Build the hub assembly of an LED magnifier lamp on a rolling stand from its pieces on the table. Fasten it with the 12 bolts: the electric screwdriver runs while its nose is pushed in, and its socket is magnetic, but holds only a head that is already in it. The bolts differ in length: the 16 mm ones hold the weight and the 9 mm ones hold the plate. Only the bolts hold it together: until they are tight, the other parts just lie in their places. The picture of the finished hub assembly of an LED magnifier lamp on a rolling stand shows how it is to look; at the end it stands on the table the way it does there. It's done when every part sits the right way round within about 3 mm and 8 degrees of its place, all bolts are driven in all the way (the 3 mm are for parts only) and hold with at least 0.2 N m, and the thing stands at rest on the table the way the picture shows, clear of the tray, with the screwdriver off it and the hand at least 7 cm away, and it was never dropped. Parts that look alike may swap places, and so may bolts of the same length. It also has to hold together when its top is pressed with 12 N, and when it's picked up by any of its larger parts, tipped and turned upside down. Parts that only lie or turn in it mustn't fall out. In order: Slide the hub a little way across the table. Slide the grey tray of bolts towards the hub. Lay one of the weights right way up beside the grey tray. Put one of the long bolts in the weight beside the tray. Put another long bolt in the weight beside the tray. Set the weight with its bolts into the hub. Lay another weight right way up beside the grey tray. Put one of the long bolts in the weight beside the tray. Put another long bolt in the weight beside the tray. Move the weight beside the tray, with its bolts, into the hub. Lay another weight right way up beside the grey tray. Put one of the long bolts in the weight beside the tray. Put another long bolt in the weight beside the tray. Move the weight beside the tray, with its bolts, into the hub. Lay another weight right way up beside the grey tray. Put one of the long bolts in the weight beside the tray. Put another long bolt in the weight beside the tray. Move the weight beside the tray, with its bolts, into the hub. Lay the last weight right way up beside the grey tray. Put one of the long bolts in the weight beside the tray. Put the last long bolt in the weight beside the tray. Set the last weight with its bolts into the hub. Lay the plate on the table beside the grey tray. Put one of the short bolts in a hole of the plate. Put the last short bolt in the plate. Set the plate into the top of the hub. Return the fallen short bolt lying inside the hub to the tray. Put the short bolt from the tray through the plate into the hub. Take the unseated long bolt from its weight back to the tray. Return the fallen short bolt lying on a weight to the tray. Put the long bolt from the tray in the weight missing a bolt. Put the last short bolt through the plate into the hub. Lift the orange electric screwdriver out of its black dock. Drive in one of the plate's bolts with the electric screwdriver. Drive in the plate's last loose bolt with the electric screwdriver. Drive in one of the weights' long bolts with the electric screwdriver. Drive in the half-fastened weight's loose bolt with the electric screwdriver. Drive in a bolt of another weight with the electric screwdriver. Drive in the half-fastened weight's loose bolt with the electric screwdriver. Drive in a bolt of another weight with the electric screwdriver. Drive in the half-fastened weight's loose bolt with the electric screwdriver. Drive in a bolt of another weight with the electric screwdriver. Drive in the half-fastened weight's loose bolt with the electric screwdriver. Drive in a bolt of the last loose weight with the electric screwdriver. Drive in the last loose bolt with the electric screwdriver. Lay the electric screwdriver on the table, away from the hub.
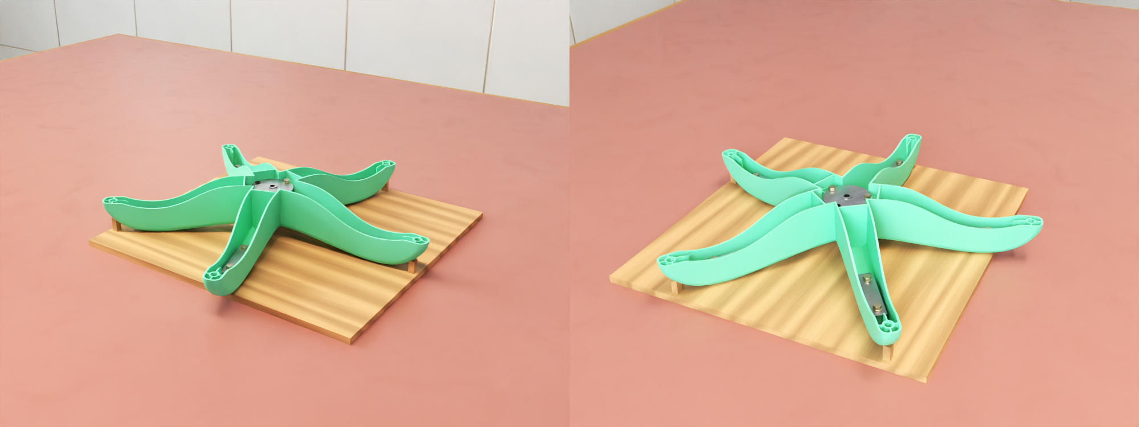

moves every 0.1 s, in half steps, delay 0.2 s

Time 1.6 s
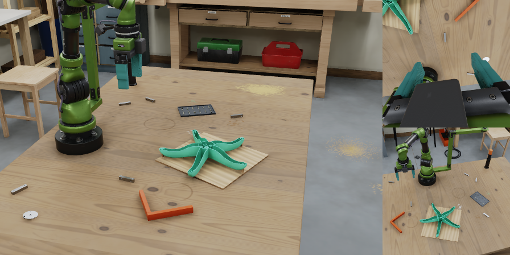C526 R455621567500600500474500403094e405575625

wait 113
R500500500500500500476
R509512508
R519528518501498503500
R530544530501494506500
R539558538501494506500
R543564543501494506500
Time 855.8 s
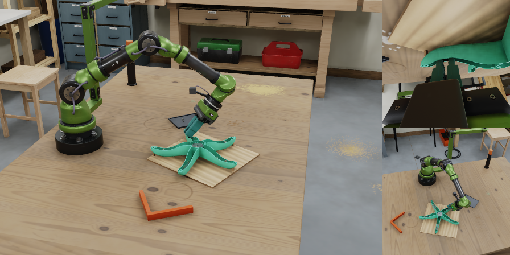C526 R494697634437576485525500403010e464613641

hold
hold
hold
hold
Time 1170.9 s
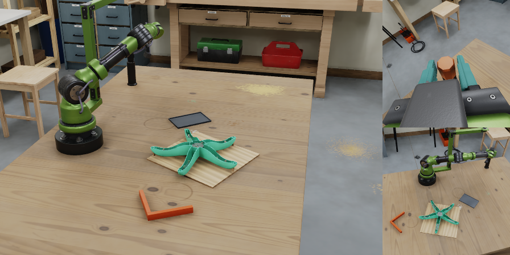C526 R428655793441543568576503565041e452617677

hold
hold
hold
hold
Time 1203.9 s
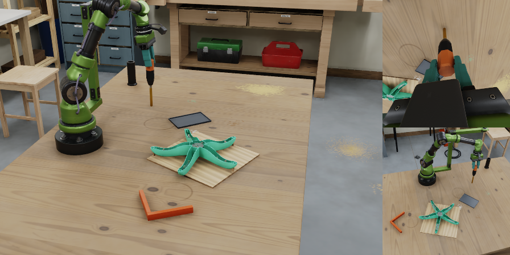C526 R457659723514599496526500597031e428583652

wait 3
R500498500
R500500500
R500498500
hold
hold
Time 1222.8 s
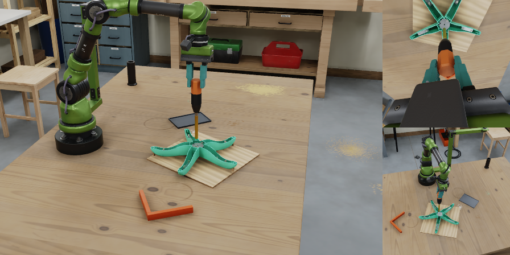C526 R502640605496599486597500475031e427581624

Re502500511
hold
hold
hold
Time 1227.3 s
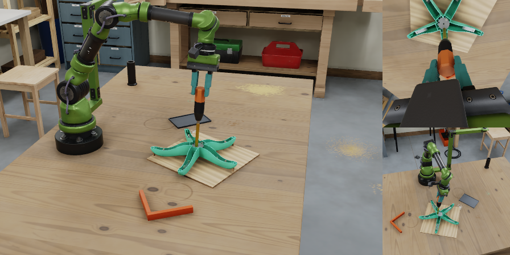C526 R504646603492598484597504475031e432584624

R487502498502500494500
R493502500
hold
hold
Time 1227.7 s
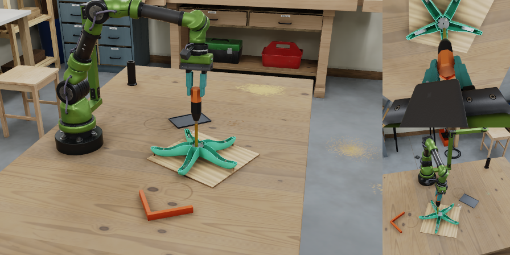C526 R502646603497599485597499475031e427581625

hold
hold
hold
Re504500508
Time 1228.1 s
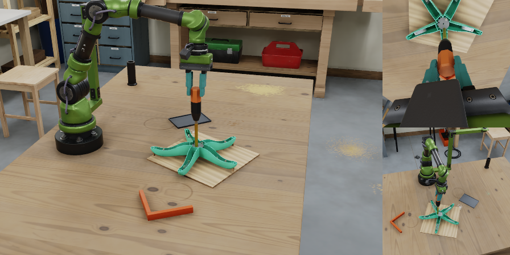C526 R502646603497599485597499475031e427581625

R500498500
R501484503
R501472506
R502466511
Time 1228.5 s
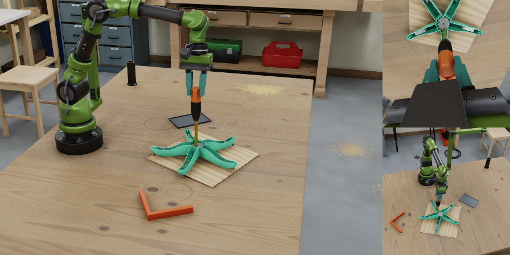C526 R502645603496599486597500475031e428581626

R504474512
R503486507
hold
hold
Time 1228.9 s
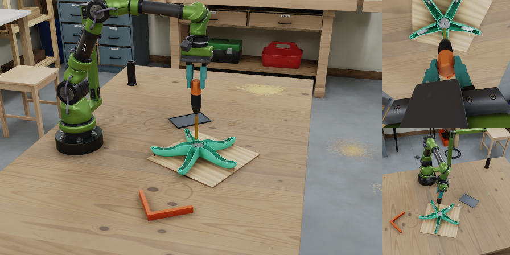C526 R502640605496599486597500475031e428581626

hold
hold
hold
hold
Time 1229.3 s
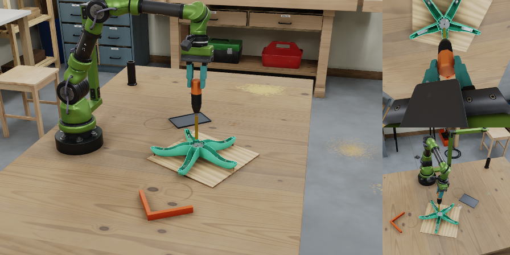C526 R502640605496599486597500475031e428581626

hold
hold
hold
hold
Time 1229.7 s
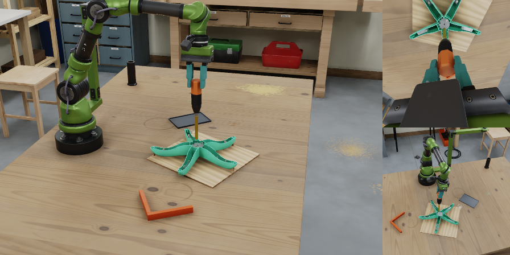C526 R502640605496599486597500475031e428581626

hold
hold
hold
R498498499501500498500
R490502493504500493500
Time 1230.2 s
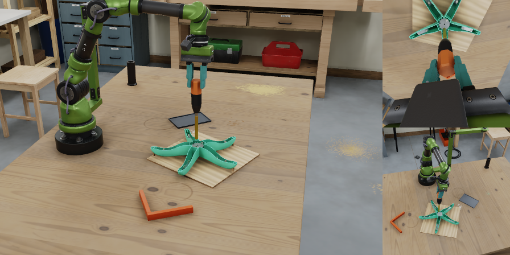C526 R502640605496599486597500475031e428581626

R479506484507500490500
R472510477507500486500
R471510476508500484500
R475508481510500485500
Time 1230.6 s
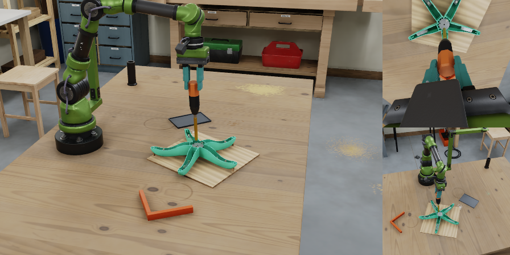C526 R499641602504599490597494475031e421579626

R479508484508500488500
R482514488504500491500
R486518493503500492500
R492514494
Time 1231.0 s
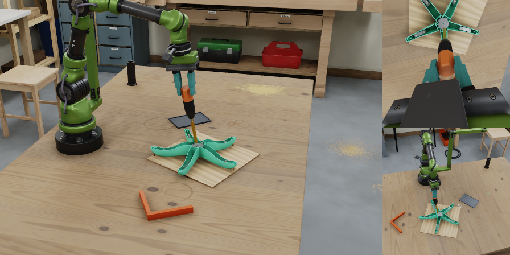C526 R494644598513599495596486475031e415577627

R497508498
hold
R503500502
R505500503
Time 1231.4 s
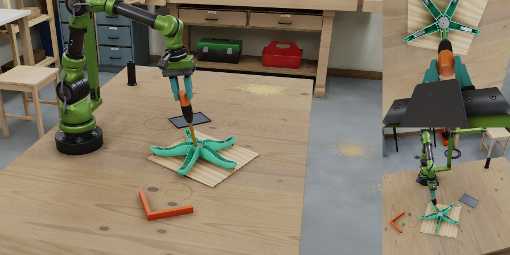C526 R493647598515599496595484474031e412576628

R508500506499500502500
R519496511495500511500
R533494519491500518500
R539496521488500521500
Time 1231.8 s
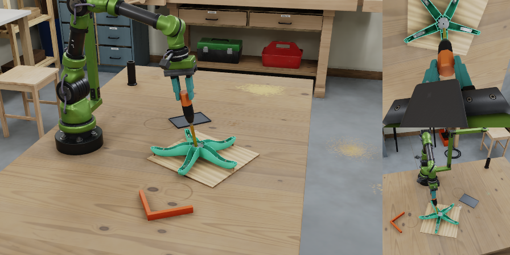C526 R495646599511599494596488475031e416577627

R539498521487500523500
R535500519488500521500
R532500517491500518500
R531502518491500518500
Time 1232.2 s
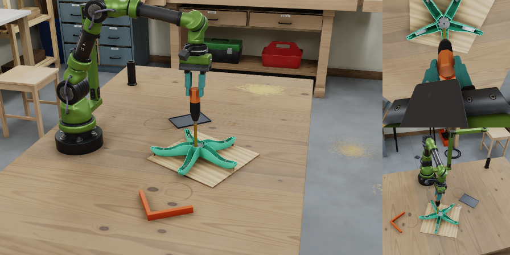C526 R502646603495599485597501475031e427581626

R529502517490500515500
R517502511494500508500
R504500501
R493498496503500495500
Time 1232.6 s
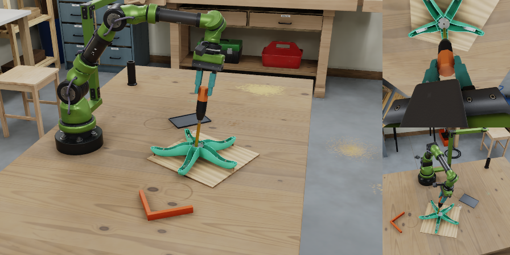C526 R508647607483596478596511475031e440588627

R486496493506500492500
R484498492506500492500
R486498493506500492500
R486498493506500492500
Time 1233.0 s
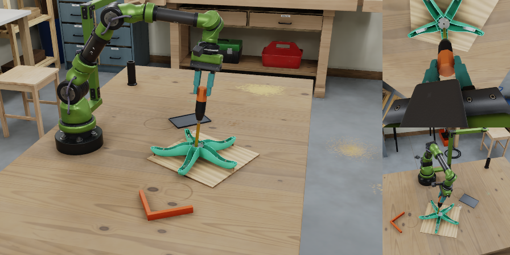C526 R506646605487597481596507475031e436586626

R484498492506500492500
R484498492506500492500
R486498493506500492500
hold
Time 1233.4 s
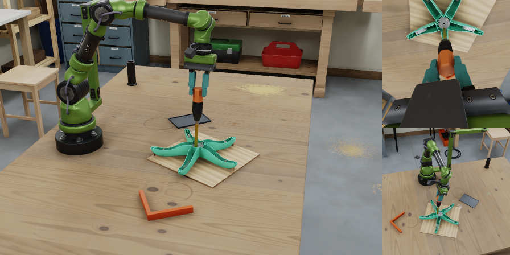C526 R503646604493598484597503475031e431583626

R498500499
hold
hold
hold
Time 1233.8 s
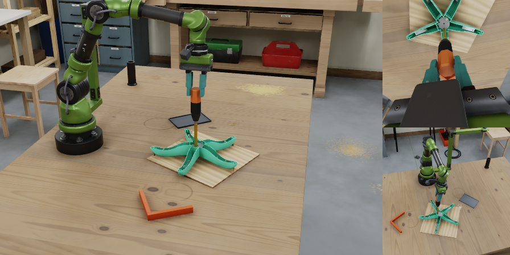C526 R502646603496599486597500475031e428581625

hold
hold
hold
hold
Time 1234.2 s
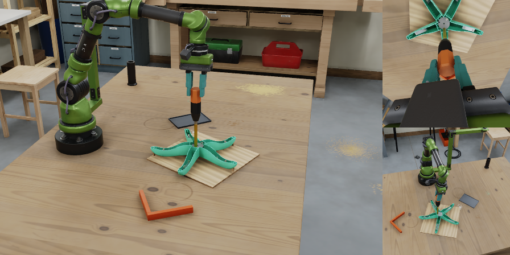C526 R502646603496599486597500475031e428581625

R500502500
R500506500
R500508500
R499510502
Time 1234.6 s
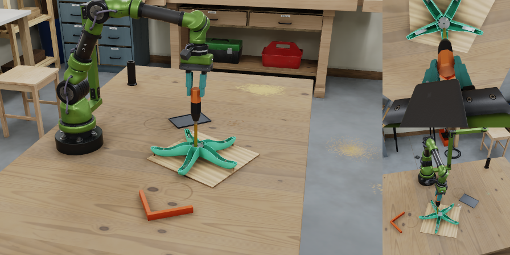C526 R502646603496599486597500475031e428581625

R499512502
hold
R500510500
hold
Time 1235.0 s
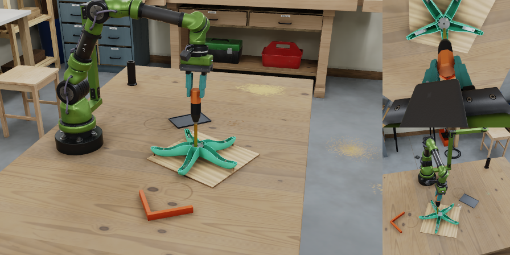C526 R502647603496599485597500475031e428581625

hold
hold
hold
R500510500
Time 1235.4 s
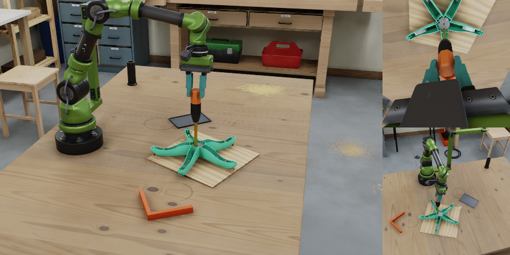C526 R502647603496599486597500475031e428582625

hold
hold
hold
hold
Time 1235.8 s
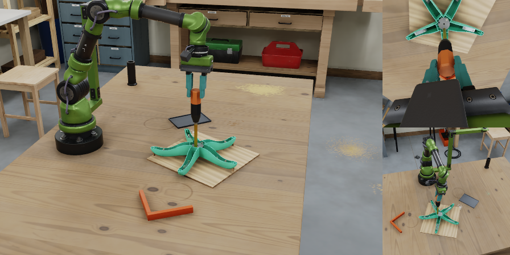C526 R502647603496599486597500475031e428582625

R499510502
hold
hold
R500510500
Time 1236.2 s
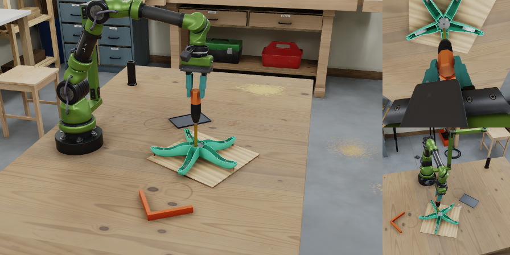C526 R502647603496599485597500475031e428582625

hold
hold
hold
hold
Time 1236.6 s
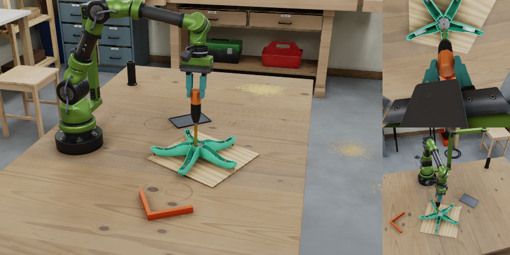C526 R502648603496599486597500475031e428582625

R498510499
hold
hold
R499510502
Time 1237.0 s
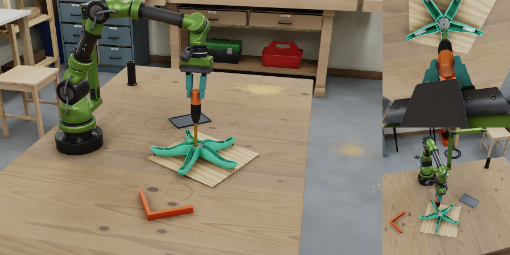C526 R502648603496599486597500475031e428582625

hold
R500510500
hold
hold
